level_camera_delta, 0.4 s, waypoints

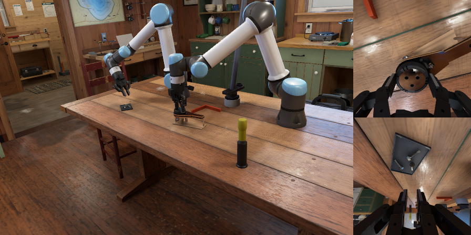R -388 535 1804, 39 77 -50, 79 0 62, 20. L -25 543 1454, 0 100 1, 46 1 -89, 65. Camera 641, -3 38 92, 100 8 0

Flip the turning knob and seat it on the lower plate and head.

R500500500 L500503500498500500485
